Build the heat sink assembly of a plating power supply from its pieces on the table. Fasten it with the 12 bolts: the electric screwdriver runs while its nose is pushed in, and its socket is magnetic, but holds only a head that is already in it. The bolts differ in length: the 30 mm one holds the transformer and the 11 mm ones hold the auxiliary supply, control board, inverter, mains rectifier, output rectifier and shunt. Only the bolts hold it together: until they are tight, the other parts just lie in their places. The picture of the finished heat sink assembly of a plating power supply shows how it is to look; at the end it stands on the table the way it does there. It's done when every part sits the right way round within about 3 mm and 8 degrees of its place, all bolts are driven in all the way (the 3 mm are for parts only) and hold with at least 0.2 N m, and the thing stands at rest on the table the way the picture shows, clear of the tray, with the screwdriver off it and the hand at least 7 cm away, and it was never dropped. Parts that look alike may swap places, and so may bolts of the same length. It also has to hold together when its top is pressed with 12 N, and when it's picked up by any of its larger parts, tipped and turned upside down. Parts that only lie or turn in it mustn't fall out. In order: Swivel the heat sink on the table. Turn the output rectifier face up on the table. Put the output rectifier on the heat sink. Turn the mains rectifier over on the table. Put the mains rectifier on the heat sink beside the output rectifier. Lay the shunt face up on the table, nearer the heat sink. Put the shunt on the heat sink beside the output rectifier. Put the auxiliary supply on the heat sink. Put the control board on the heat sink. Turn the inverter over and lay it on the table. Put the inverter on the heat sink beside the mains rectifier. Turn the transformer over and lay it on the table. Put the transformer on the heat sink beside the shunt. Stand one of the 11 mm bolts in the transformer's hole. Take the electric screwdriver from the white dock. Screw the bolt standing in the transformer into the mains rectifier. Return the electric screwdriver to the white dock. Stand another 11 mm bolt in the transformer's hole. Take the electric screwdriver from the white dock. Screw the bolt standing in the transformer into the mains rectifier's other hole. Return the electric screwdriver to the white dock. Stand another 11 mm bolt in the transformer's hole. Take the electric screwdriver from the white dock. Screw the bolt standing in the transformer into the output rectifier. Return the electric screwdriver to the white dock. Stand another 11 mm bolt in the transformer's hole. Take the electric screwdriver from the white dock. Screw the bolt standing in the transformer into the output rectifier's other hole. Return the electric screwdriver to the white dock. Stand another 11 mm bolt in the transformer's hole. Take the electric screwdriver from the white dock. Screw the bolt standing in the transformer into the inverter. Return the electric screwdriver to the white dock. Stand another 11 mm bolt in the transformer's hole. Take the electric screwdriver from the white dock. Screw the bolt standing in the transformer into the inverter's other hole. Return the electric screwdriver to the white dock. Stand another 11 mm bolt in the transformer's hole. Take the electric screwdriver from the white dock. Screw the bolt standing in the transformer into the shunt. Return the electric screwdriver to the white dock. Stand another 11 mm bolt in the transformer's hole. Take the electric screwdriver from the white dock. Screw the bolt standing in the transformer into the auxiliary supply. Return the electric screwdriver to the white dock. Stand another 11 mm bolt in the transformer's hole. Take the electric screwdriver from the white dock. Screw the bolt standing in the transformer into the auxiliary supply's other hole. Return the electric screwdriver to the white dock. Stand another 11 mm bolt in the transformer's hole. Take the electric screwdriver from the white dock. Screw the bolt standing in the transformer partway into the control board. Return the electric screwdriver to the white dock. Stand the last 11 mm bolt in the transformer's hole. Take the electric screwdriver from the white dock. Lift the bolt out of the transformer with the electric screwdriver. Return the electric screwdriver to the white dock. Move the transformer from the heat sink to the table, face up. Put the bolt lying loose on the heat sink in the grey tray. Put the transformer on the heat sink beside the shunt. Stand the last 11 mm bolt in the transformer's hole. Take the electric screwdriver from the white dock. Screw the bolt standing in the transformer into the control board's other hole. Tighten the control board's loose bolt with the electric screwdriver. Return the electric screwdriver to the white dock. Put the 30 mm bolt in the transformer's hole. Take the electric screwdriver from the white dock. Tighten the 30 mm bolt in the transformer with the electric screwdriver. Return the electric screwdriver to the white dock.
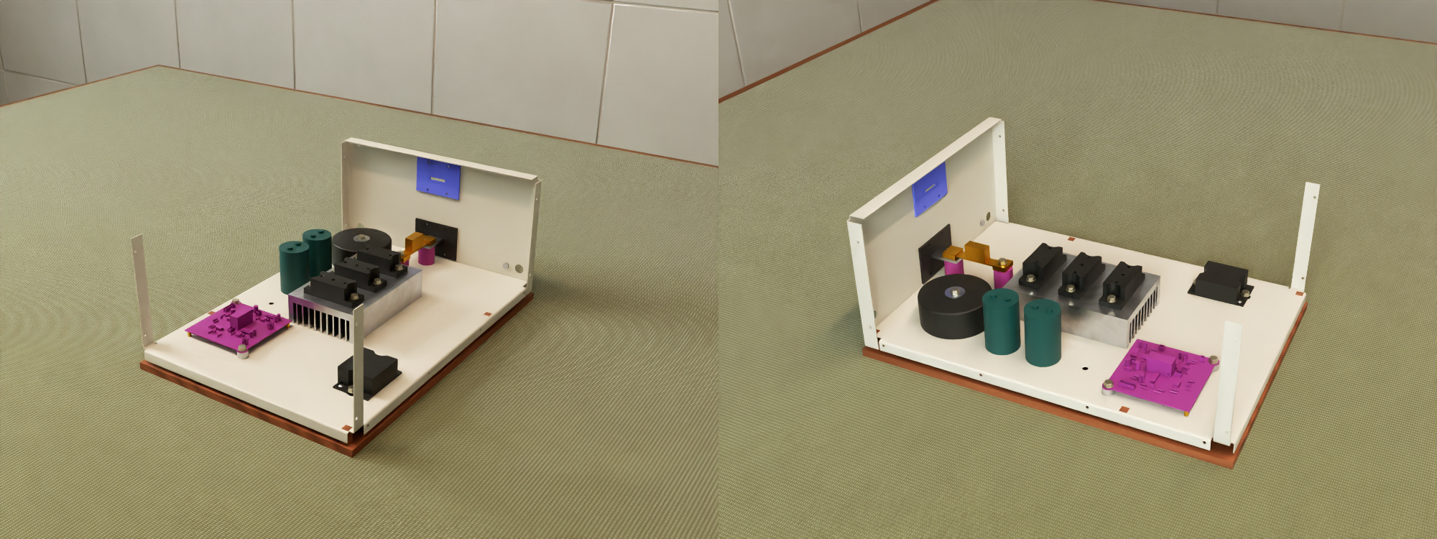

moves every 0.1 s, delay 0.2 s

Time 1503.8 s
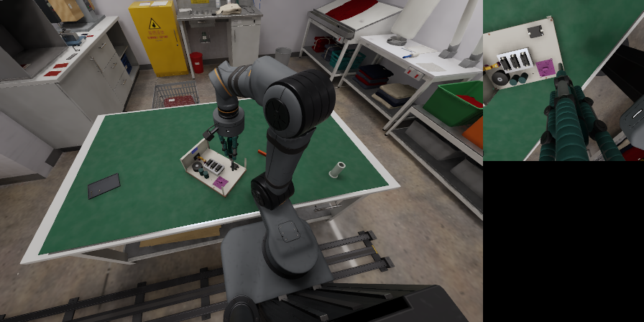C553 R495627359500600500600500494030e525539311

R551500505
R552500505
R552500505
R552499506
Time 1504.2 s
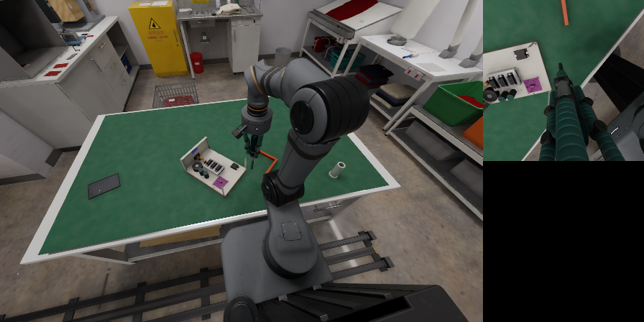C553 R517627361500600500600500495030e535539308

R551499506
R551500506
R551500505
R552499505
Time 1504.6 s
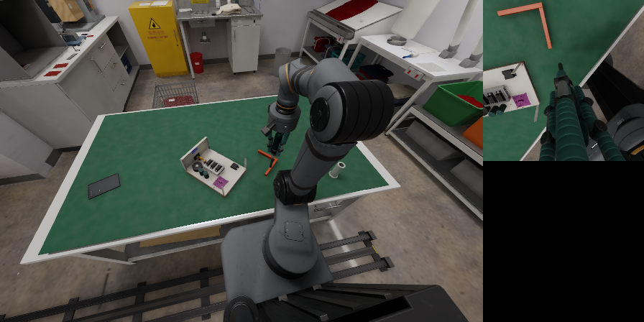C553 R540627364500600500600500495030e543539307

R552498505
R552499504
R551499504
R551499505
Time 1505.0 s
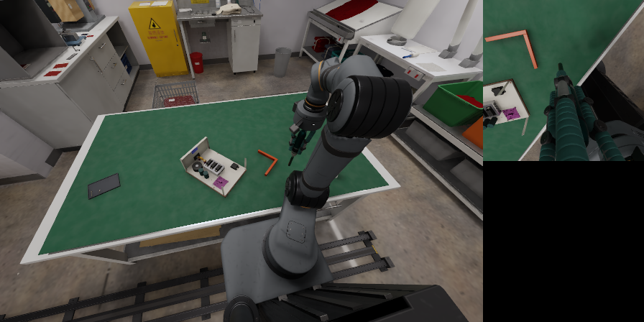C553 R560627366500600500600500495030e551539309

R551499506
R551500506
R551500505
R551500505
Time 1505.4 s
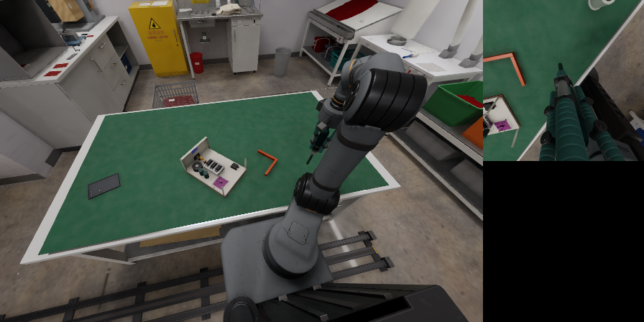C553 R585627369500600500600500495030e561540315

R550502505
R550504505
R550506506
R548509505
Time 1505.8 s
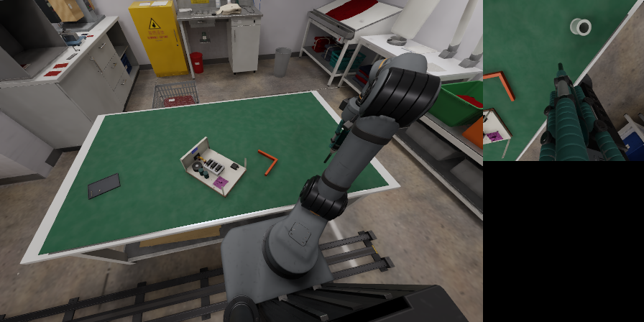C553 R608628371500600500600500494030e574542322

R541513504
R531517503
R519523502
R508528502
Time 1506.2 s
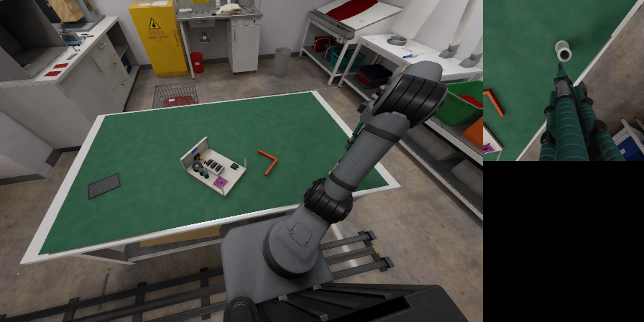C553 R627633373500600500600500494030e588549328

R502530501
R500531501
R499529501
R498526500
